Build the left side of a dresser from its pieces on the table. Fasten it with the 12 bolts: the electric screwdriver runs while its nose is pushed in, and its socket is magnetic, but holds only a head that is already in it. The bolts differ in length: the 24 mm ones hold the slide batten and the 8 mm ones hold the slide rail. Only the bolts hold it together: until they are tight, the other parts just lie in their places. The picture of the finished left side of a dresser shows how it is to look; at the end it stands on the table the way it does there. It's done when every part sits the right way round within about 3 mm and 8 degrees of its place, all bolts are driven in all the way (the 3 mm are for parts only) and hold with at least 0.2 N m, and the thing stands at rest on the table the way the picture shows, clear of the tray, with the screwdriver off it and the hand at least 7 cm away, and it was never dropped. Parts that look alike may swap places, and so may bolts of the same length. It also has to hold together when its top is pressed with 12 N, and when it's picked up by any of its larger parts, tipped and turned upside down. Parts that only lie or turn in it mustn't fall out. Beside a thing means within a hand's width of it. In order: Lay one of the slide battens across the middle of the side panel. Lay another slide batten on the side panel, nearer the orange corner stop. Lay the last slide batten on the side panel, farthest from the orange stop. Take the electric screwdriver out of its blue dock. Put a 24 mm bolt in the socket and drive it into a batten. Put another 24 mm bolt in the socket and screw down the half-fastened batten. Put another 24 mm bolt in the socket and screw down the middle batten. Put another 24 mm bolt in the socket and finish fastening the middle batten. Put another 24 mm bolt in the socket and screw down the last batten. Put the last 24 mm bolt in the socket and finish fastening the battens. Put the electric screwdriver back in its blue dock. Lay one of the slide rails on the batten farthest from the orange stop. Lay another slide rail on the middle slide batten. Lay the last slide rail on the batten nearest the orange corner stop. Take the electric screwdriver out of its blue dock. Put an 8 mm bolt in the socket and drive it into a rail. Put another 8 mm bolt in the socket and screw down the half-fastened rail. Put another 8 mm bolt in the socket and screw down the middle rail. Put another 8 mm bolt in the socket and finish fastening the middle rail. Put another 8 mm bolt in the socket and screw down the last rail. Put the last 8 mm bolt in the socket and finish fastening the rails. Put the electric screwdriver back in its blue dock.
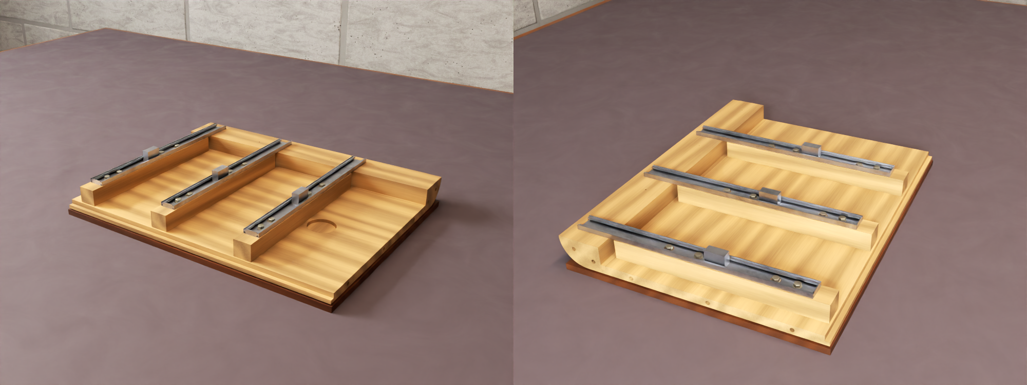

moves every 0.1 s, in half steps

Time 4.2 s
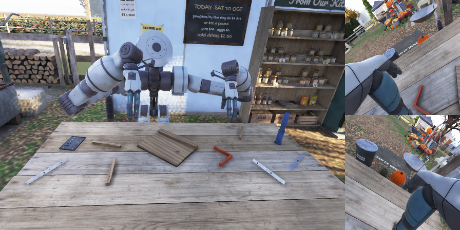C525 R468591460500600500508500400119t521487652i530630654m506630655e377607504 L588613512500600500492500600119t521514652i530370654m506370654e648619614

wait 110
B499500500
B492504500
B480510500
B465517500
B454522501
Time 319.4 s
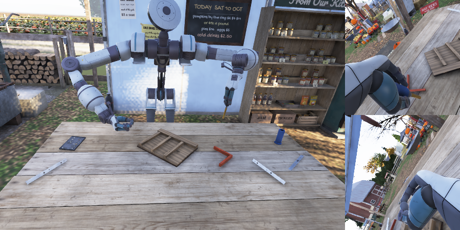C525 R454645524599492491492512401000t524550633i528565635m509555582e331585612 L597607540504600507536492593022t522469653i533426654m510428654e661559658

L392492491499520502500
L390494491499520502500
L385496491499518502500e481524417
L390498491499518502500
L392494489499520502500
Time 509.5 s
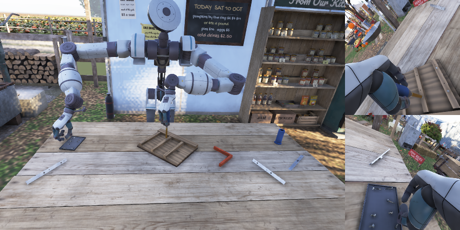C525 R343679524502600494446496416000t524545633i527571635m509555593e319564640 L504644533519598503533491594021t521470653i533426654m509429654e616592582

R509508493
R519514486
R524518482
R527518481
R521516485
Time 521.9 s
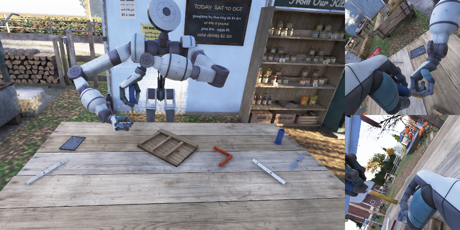C525 R453645524599492490491512401000t524549633i528565635m509555582e331604631 L451610524515598488595490530021t521470653i533426654m509429654e578573556

L500504500
L500504500
L500502500
L500502500
L500502500
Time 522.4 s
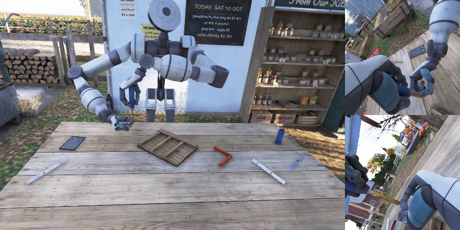C525 R453645524599492490491512401000t524549633i528565635m509555582e331604631 L451611523515598488595490529021t521470653i533426654m509429654e578574556

hold
R500498500
hold
L500500500
hold
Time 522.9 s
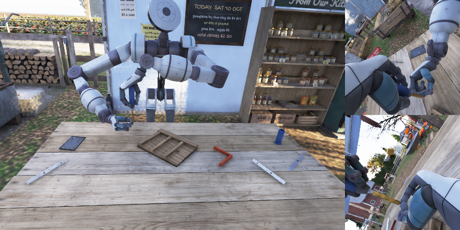C525 R453645524599492490491512401000t524549633i528565635m509555582e331604631 L451611523515598488595490530021t521470653i533426654m509429654e578574556

hold
hold
hold
hold
Lt503472492
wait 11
L499504502
L497506501
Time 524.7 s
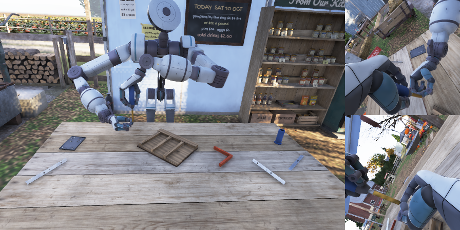C525 R453645524599492490491512401000t524549633i528565635m509555582e331604631 L451611523515598487595490530021t521470653i533426654m509429654e578574556

L495508502
L493510501
L494508500
L496508499
L498508499
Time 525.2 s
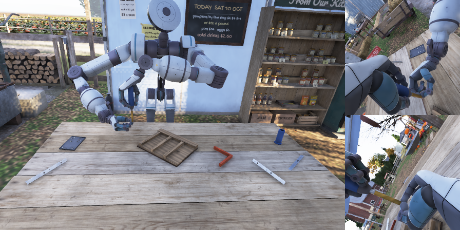C525 R453645524599492490491512401000t524549633i528565635m509555582e331604631 L450613523515598488595489530021t521470653i533427654m509430654e577575556

hold
hold
hold
hold
hold
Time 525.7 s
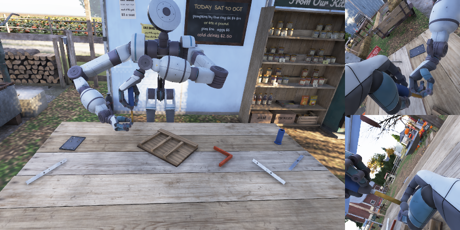C525 R453645524599492490491512401000t524549633i528566635m509555582e331604631 L450613523515598488595489530021t521470653i533427654m509430654e577575556

hold
hold
hold
hold
Rt501502500
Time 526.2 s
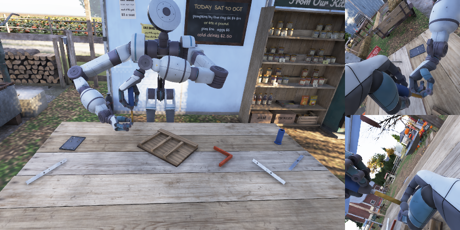C525 R453645524599492490491512401000t524549633i528566635m509555582e331604631 L450613523516598488595489530021t521470653i533427654m509430654e577575556

Rt500501500i500498499m500500501
Rm500500502
Rm500499503
Rt501500500m500499503
Rm500500503
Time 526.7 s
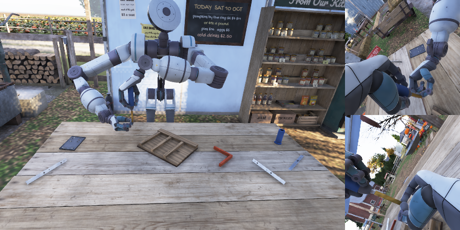C525 R453645524599492490491512401000t524550633i528566635m509555584e331604631 L450613523516598488595489530021t521470653i533427654m509430654e577575556

Ri500499499
Rm500500502
hold
Rm500500502 L500500500
L502494501
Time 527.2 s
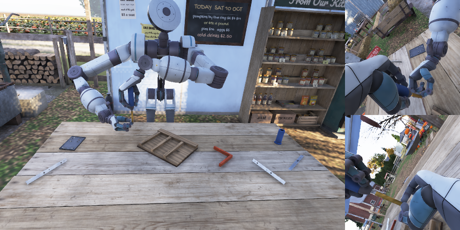C525 R453645524599492490491512401000t522549633i528567635m509554588e331604631 L450613523516598488595489529021t521470653i533427654m509430654e577575556

L504488500
L506486500
L504486500
Rt500501500i500499500 L503486499
L501482498
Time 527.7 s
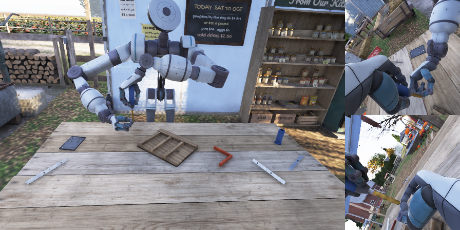C525 R453645524599492490491512401000t524549633i528566635m509555588e331604631 L451610523515598488595489529021t521470653i533426654m509429655e578574556

L500478500
L500476500e501482496
L499476502
L500476500
R500500500 L499476502
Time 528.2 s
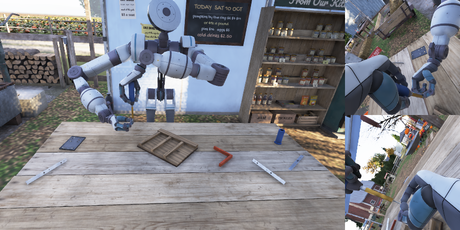C525 R453645524599492490491512401000t524549633i528566635m509555588e331604631 L451605523515598488595490530021t521470653i533426654m509429655e578571556

L499484502
hold
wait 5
L500498500
hold
hold
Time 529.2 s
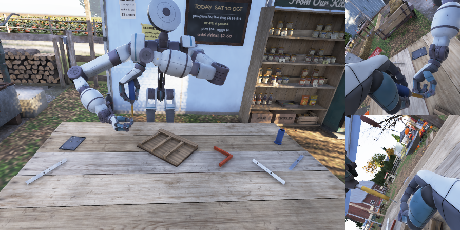C525 R453645524599492490491512401000t524549633i528566635m509555588e331604631 L451603523515598488595490530021t521470653i533426654m509429655e578570555

hold
hold
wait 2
Li497516494
hold
hold
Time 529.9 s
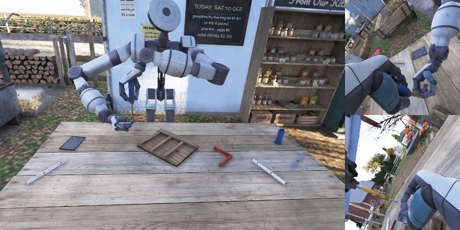C525 R453645524599492490491512401000t524549633i528566635m509555588e331604631 L451603523515598488595490530021t521470653i533426654m509429655e578570555

hold
hold
hold
hold
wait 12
R497500501
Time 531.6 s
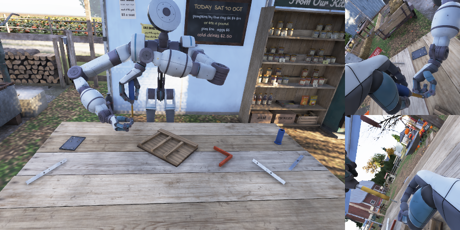C525 R453645524599492490491512401000t524549633i528566635m509555588e331604631 L451603523515598488595490530022t522470653i533426654m509429655e578570555

R484500502t501499500i500501500m500500502 L507496499500496500500
R469504503499500502500t500496500i499505500 L514498497500490500500
R453510499499500508500t500494500i499508500m499500503 L526508493500484500500
R445516491498500516500t500494500m499500503 L538522491500478500500
R443524482498502527500 L549534490500470500500
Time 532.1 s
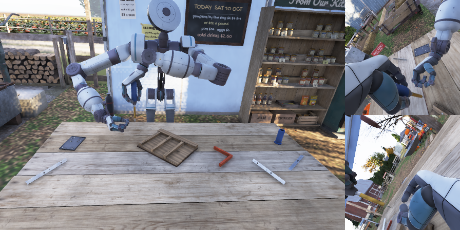C525 R446647524599496490491511401000t524545633i527572635m509555591e328598632 L455605522516598489592490537021t522470653i533426654m509429655e582571557

R448532475497502535500 L556540488500464500500
R453536473497504540500 L562542486498462499500e546516520
R455536471499504540500 L562544484498464499500
R455536473499504540500 L560544485498464499500
R450536474499502540500 L558544484500462500500t502472491
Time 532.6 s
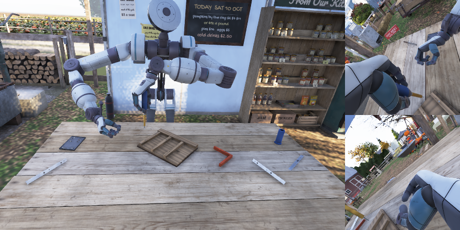C525 R432658516595530487485504401002t524542633i527574635m508555593e326591631 L472617519518598494574490567022t522470653i533426654m509429655e593577562

R448532475499502540500 L554542483500462500500
R446526474500502539500 L555542481501464498500e526516517
R448520479500500537500 L549538485499468497500
R451512483502500533500 L544532487498474499500
R453512488502500529500 L536528491498478499500
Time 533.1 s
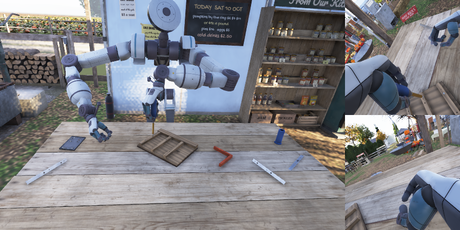C525 R420665511582556486484499401002t524542633i527574635m508555593e324582628 L484627515519598500553490585021t522470653i533426654m509429655e599582567

R454510490503500525500 L526522493500484500500
R458510492502498522500 L513520499500490500500
R457506489502500522500 L509518499500494500500m500507497
R454510492504500523500 L507520499499494497500
R448508496505498526500e497466492 L504520500e501504503
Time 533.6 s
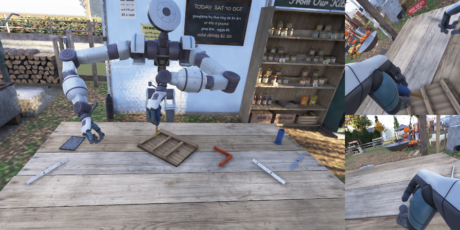C525 R406669508567573488485497401002t524542633i527574635m508555593e323572625 L490633514519598502542490590021t522470653i533426654m509429655e601586569

R438506495503498529500 L502522501
R430508498506498535500 L502520501
R423510499507496537500 L499520502
R416506501510496539500 L499510502
R411508503512496539500
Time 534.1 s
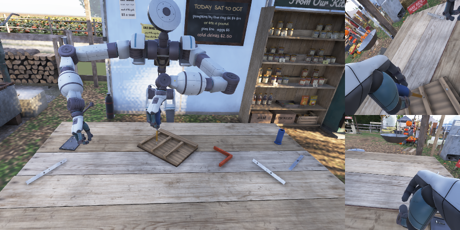C525 R386672507543590493488498401002t524542633i527574635m508555593e322566626 L490639514520598502541490590021t522470653i533426654m509429655e601588570

R409504507513496537500
R408500511513496537500
R409496511513496537500e498484506
R410496509514496536500 L500498500
R425504505512496529500
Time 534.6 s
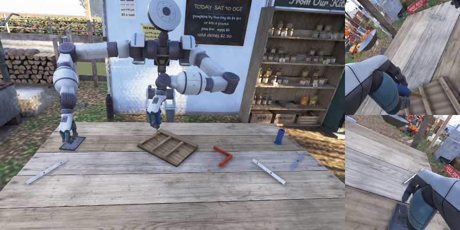C525 R362672510512599505491506401002t524542633i527574635m508555593e321563628 L490638514520598501542490590021t522470653i533426654m509429655e601587570

R444520506510496523500
R469526503505498515500 L498498499
R487526501
R499520502
hold
